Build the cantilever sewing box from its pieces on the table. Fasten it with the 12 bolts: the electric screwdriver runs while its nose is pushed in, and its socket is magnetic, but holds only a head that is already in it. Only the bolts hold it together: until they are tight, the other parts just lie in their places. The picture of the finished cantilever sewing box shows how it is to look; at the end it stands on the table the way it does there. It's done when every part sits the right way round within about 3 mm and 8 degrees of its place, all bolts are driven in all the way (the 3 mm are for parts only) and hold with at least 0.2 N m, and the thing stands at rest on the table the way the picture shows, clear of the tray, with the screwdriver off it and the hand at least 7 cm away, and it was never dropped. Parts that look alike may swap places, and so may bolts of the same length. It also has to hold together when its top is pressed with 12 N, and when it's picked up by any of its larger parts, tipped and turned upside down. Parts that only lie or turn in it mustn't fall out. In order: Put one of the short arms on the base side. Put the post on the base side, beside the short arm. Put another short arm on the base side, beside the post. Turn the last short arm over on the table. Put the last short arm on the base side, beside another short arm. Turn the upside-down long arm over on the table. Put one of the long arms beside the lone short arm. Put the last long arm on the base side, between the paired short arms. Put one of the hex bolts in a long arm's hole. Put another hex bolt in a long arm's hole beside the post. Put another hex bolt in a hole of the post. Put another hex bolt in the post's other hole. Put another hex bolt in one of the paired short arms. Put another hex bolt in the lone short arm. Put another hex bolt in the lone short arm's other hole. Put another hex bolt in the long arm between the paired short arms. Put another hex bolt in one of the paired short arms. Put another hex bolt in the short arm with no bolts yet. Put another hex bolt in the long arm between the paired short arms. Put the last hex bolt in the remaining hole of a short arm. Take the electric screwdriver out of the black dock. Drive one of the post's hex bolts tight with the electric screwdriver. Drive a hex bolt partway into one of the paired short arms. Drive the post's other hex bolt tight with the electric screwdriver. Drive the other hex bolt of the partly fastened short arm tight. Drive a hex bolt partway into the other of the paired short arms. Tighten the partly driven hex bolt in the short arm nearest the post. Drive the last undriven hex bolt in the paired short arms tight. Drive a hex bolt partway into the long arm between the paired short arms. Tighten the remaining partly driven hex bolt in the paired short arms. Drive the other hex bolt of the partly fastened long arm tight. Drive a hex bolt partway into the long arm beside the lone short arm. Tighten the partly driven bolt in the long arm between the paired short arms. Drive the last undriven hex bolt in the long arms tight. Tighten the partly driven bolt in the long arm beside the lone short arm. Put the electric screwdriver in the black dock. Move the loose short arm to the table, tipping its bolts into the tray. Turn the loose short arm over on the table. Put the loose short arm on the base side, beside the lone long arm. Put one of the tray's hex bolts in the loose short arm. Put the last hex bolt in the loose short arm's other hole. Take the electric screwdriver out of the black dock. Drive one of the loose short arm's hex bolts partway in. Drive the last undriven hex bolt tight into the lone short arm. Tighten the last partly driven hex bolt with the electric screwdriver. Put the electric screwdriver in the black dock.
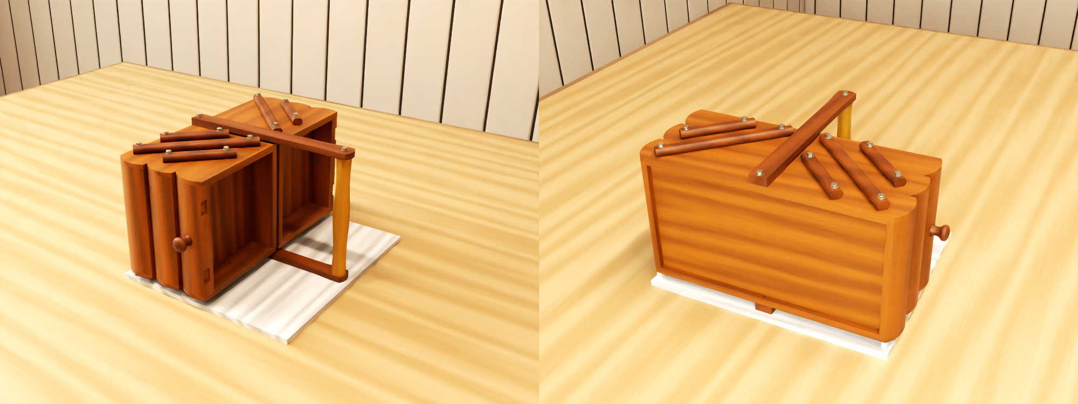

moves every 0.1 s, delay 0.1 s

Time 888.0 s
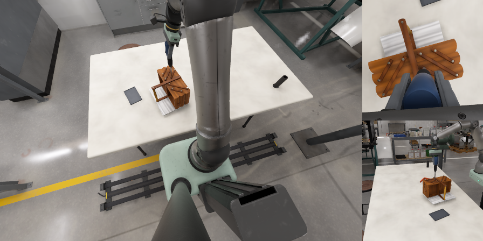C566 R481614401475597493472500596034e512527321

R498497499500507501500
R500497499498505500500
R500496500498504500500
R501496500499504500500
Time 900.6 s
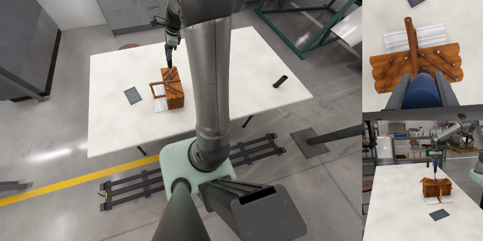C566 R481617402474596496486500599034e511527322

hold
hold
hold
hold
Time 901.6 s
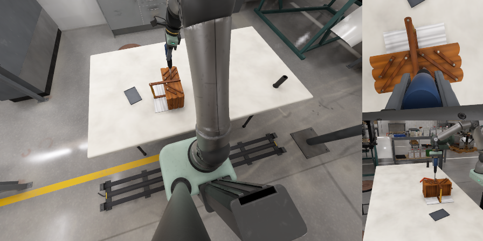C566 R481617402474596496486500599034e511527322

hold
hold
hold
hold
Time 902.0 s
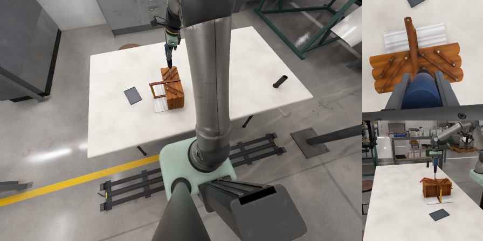C566 R481617402474596496486500599034e511527322

hold
hold
hold
hold
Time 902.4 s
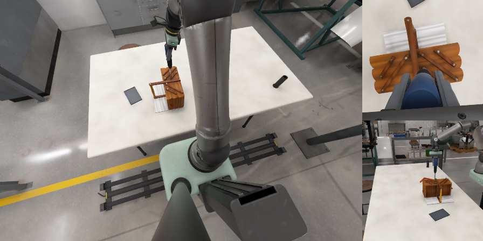C566 R481617402474596496486500599034e511527322

hold
hold
hold
hold
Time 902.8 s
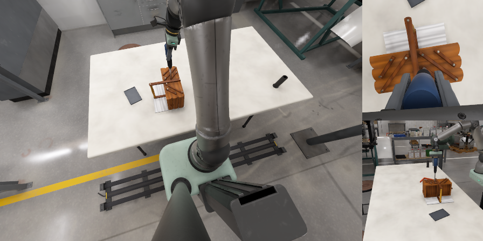C566 R481617402474596496486500599034e511527322

hold
hold
hold
hold
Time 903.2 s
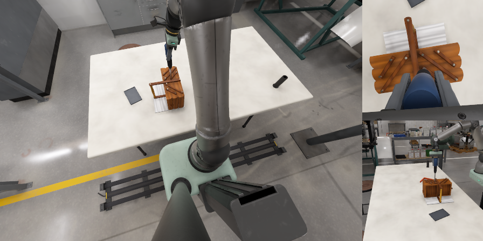C566 R481617402474596496486500599034e511527322

hold
hold
hold
hold
hold
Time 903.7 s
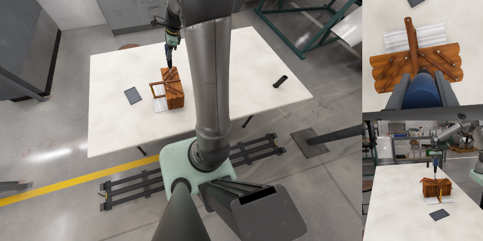C566 R481617402474596496486500599034e511527322

hold
hold
hold
hold
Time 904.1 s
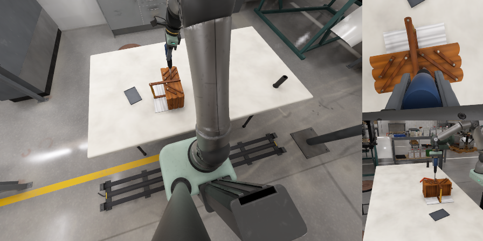C566 R481617402474596496486500599034e511527322

hold
hold
hold
hold
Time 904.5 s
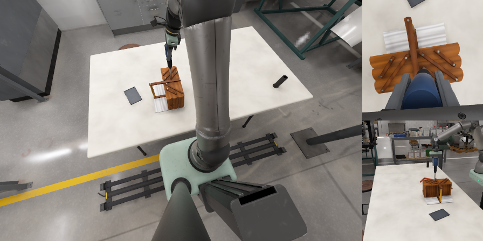C566 R481617402474596496486500599034e511527322

hold
hold
hold
hold
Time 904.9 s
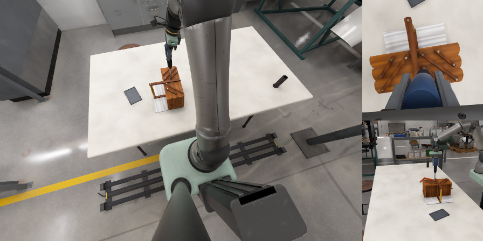C566 R481617402474596496486500599034e511527322

hold
R500501500
R500498500
R500496500e499495500
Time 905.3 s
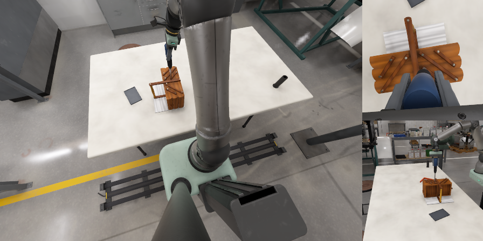C566 R481617402474597496486500599034e511527321

R500495500
R500496500
hold
hold
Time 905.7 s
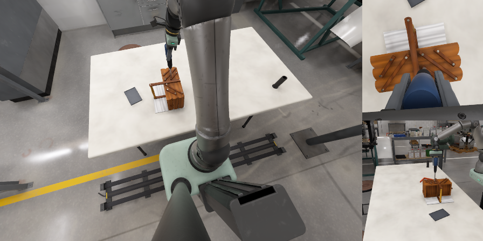C566 R481617402474597496486500599034e511527321

R500499500
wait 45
R499496501
R497491502
R493490504
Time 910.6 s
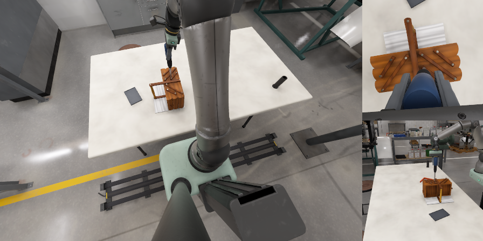C566 R480616402474597496486500599034e511527321

R489493507
R487497508
R488499508
R490499507
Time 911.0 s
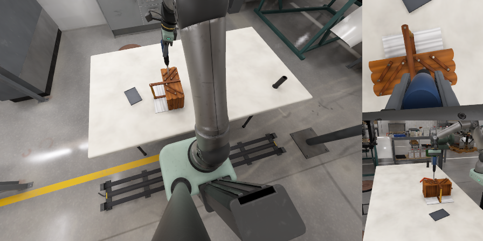C566 R474614406475597496486500599034e508529324

R492499506
R494500505
R494501505
R495501504
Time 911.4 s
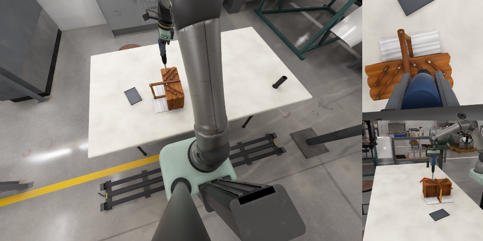C566 R471615408474597496486500599034e507531326

R497501502
R499501501
R500501501
R500501500
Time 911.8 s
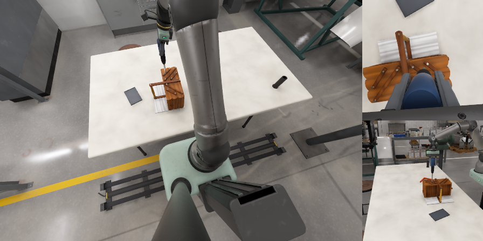C566 R471616409474597496486500599034e506532327

hold
hold
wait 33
R498499502
R496499503
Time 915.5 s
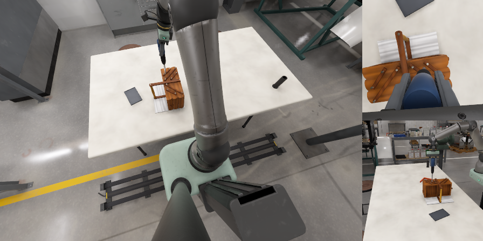C566 R471616409474597496486500599034e506532327

R494500503
R495500503
R496500503
R496499503
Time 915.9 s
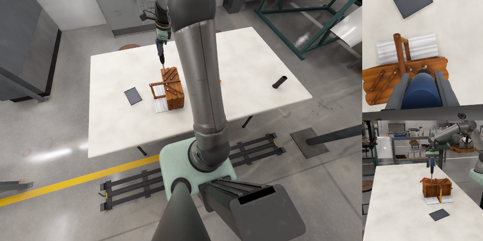C566 R469616410475597496486500599034e505534329

R497499502
R498499501
hold
R500499500
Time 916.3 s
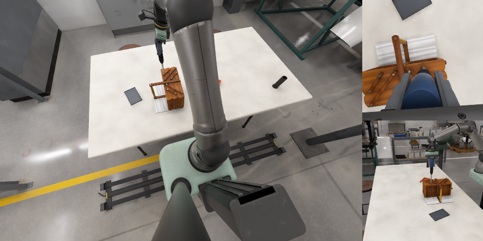C566 R467616411474597496486500599034e504534329

hold
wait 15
R500501500
R500503500
hold
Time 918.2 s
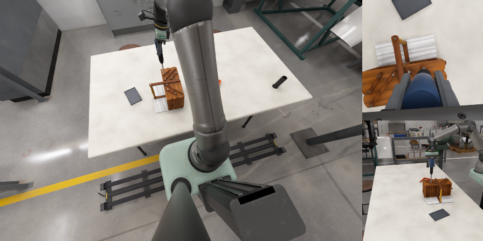C566 R467617411474597496486500599034e504535329

hold
hold
hold
hold
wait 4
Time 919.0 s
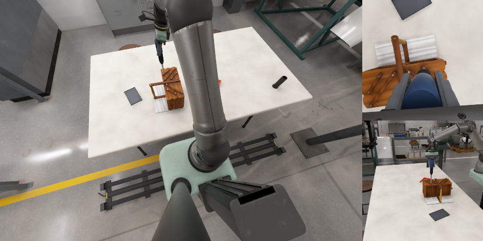C566 R467617411474597496486500599034e504535330

hold
hold
hold
hold
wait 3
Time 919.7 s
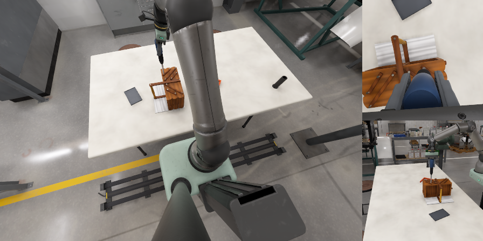C566 R467617411474597496486500599034e504535330

R501499500
R504499498
R507500496
hold
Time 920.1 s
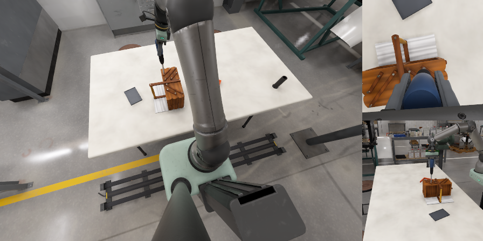C566 R469617410474597496486500599034e505534329

hold
R497500502
R495500502
R496500502
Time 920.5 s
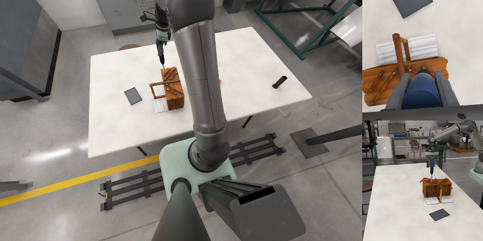C566 R468617411475597496486500599034e505534329

hold
R502500498
R504500496
hold
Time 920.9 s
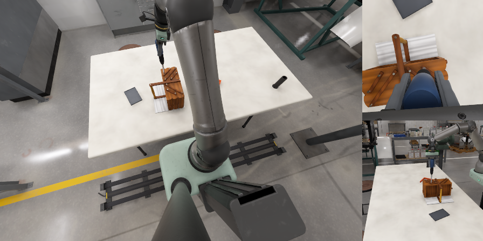C566 R468617410474597497486500599034e505534328

R501499499
R499499501
R497499502
R498499502
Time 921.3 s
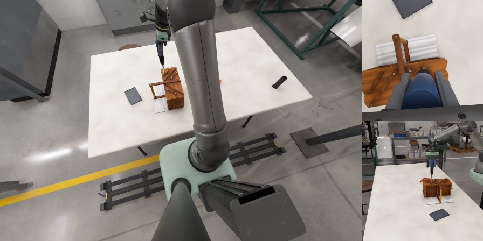C566 R468617411474597496486500599034e505534329

R501499500
hold
hold
hold
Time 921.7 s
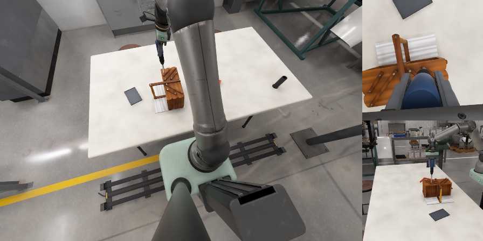C566 R468617411474597496486500599034e505534329

hold
hold
hold
hold
hold
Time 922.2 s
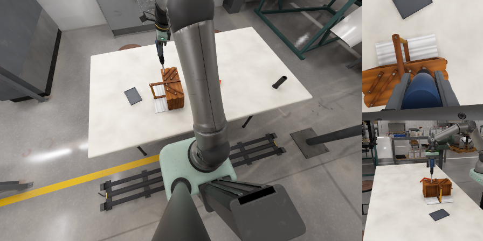C566 R468617411474597496486500599034e505534329

hold
hold
hold
hold
hold
